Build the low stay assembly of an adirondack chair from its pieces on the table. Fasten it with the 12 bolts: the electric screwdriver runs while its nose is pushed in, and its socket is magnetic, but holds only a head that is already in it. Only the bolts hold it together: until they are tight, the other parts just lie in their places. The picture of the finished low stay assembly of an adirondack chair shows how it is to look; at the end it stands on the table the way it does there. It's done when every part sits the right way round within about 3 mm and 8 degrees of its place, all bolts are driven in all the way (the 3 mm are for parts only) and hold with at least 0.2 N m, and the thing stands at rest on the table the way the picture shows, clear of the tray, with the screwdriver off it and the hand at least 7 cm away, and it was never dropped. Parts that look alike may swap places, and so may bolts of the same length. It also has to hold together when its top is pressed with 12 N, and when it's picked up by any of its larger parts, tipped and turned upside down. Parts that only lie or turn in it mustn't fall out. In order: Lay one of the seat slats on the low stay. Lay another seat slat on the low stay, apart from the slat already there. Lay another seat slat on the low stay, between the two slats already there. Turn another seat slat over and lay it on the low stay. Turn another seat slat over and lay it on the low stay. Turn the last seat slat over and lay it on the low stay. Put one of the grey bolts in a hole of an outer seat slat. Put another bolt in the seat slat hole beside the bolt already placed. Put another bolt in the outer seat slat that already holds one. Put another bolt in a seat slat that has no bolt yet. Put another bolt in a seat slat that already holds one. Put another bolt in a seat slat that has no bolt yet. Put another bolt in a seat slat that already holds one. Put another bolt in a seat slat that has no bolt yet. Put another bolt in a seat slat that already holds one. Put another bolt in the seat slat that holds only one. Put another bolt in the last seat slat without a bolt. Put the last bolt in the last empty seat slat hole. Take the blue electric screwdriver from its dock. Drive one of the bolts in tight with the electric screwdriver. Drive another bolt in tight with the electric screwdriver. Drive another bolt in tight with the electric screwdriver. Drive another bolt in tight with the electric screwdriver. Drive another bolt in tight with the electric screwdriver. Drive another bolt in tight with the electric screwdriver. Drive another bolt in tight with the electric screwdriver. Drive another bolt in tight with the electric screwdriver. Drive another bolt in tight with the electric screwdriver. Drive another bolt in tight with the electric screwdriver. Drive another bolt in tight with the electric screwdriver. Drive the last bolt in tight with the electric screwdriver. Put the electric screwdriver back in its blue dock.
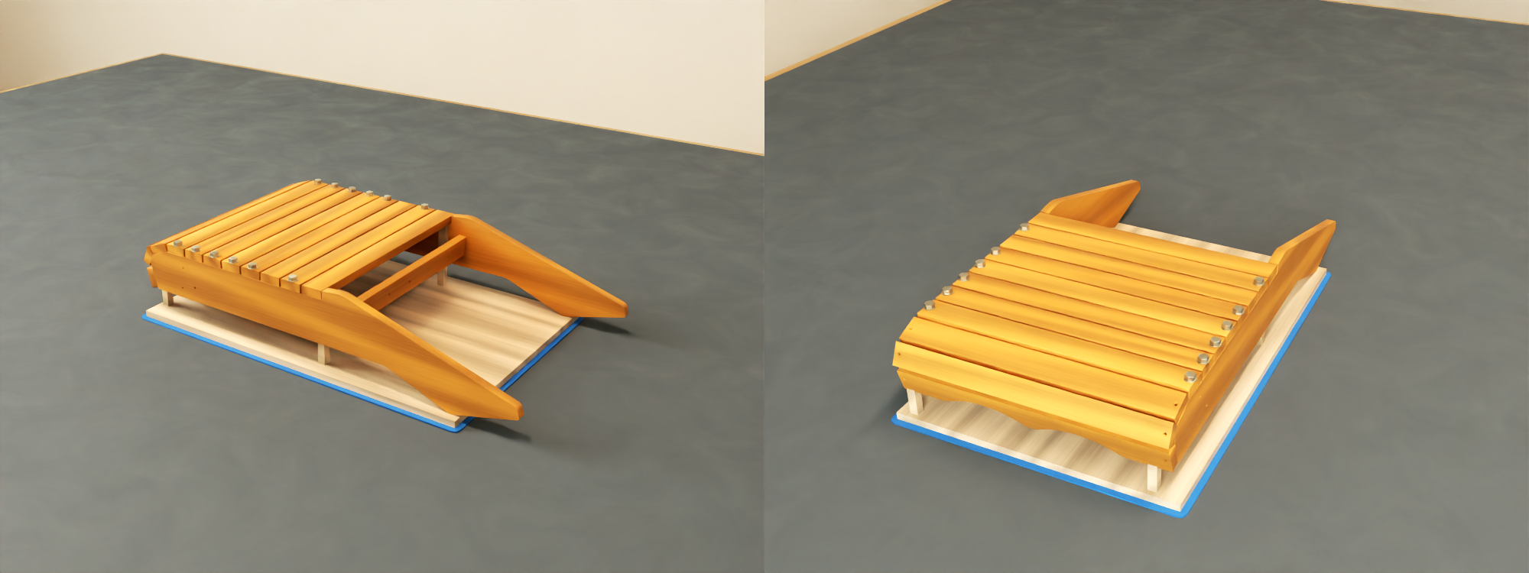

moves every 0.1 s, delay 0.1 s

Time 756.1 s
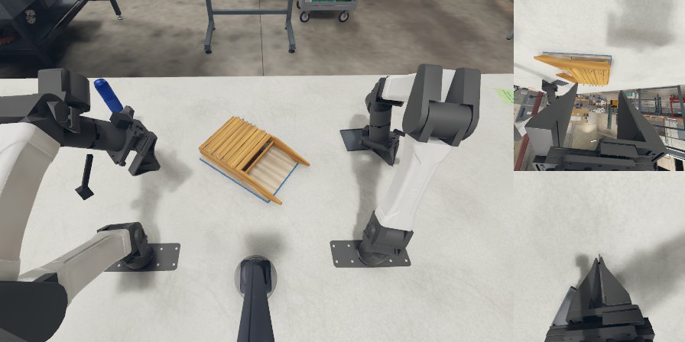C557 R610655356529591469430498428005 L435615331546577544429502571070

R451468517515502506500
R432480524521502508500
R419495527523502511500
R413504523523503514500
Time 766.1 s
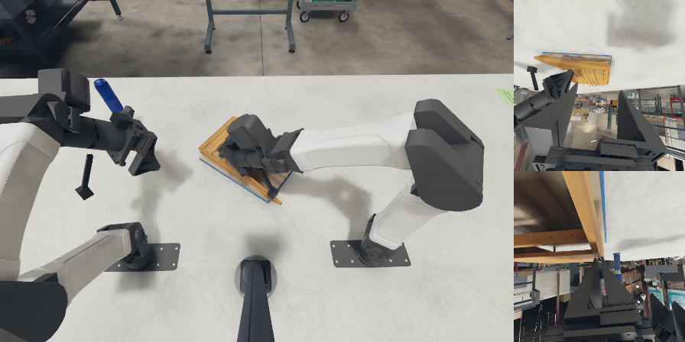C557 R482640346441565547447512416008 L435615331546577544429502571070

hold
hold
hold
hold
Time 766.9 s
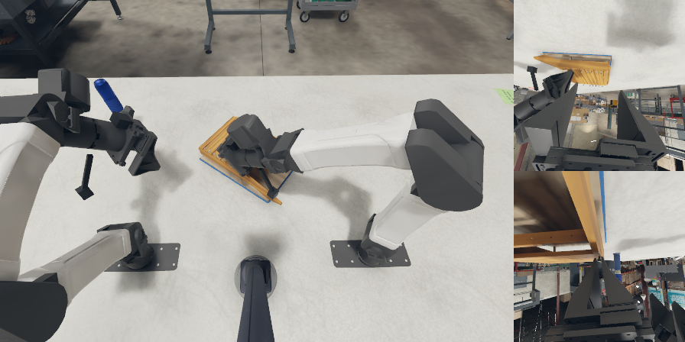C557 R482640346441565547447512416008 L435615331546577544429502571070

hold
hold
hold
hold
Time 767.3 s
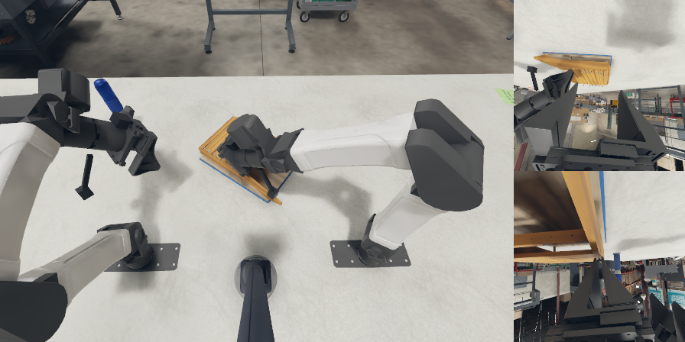C557 R482640346441565547447512416008 L435615331546577544429502571070

hold
hold
hold
hold
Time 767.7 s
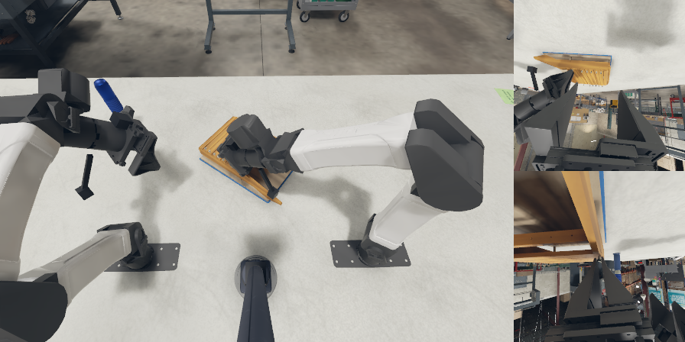C557 R482640346441565547447512416008 L435615331546577544429502571070

hold
hold
hold
hold
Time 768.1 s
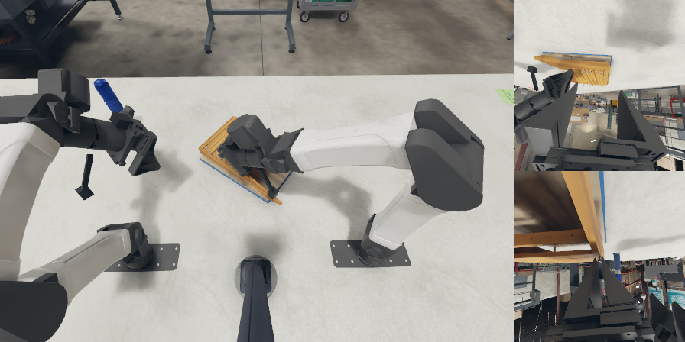C557 R482640346441565547447512416008 L435615331546577544429502571070

hold
hold
hold
hold
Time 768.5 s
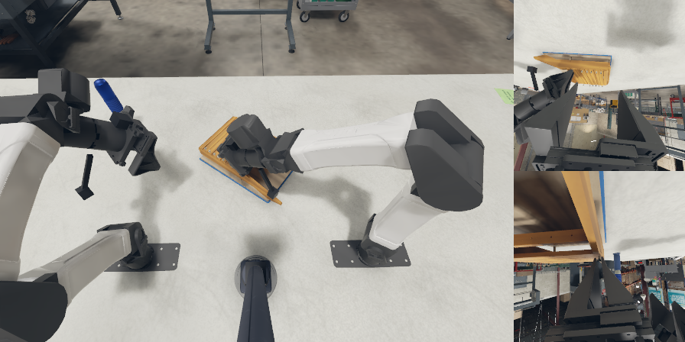C557 R482640346441565547447512416008 L435615331546577544429502571070

hold
hold
hold
hold
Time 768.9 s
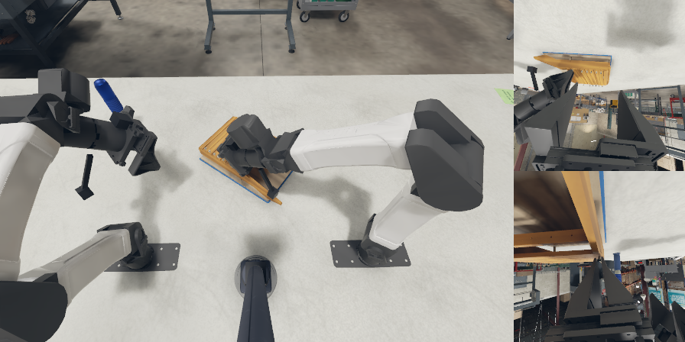C557 R482640346441565547447512416008 L435615331546577544429502571070

hold
R498496500 L499500501500499500505
R501482502500500500500 L491506514502491501500
R506465505500499499540 L479513531504480503500
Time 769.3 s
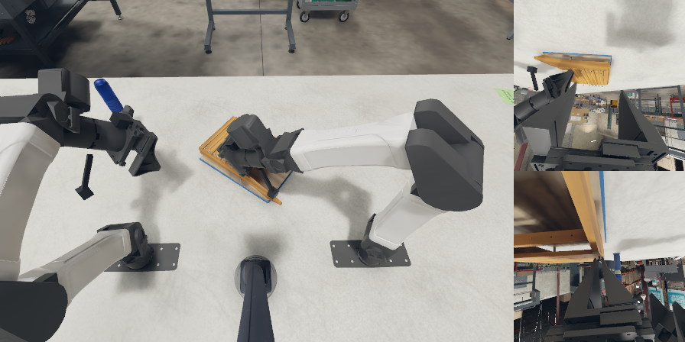C557 R482640346441565547447512416008 L435615331546577544429502571075

R516460514497496493540 L465517552508468503500
R525461525496492488540 L452519570513457503500
R539467537495488485526 L444514578517450502500
R552481543493484483500 L440506579522448500500
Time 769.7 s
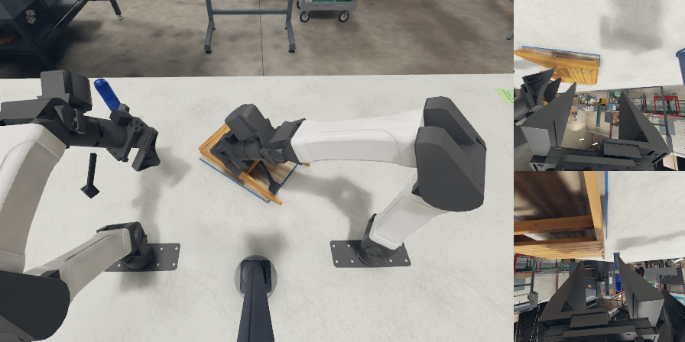C557 R483633349443568546448513416062 L430618339536577553418499558075

R562493541490481482500 L437499574525447498500
R565501538487480484500 L435495567528447496500
R566504532486480487500 L434493559529448494500
R566502526485480492500 L435491553530450492500
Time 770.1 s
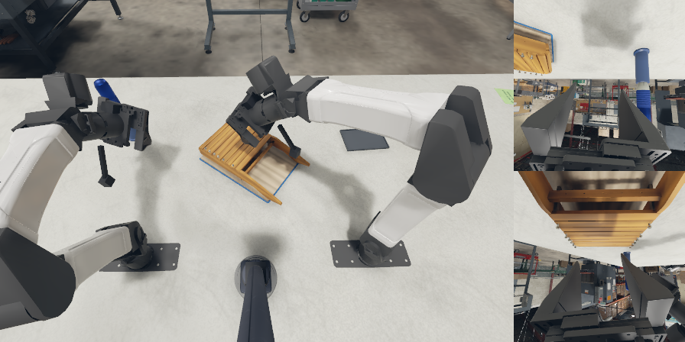C557 R498625366448575541455517412070 L415622356508567574402493518075

R567496521486481496500 L439490547530455492500
R566490518487481501500 L445488545529462492500
R565485514488482505500 L454487545525473495500
R562481509490483509500 L464487547519483498500
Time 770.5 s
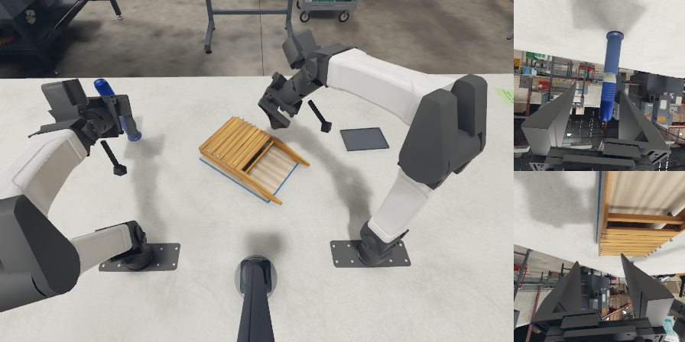C557 R520623378449582527466509406070 L398622370477549584403500474075

R556481504491485511500 L477492542512492501500
R547481501493487512500 L488498534505499502500
R535486499494490511500 L493496526503501502500
R524492499496494508500 L496491520
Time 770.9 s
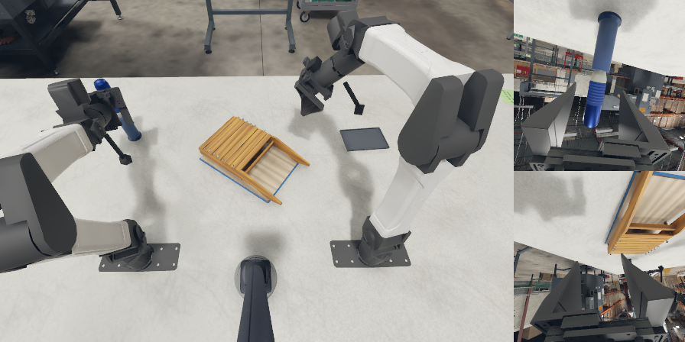C557 R539617384442579519473503404070 L393625379471544585406504466075

R514498498496496506500 L498492512503501502500
R507501498 L500495505501501501500
R502501499498498503500 L500496502
R500500500500499501500
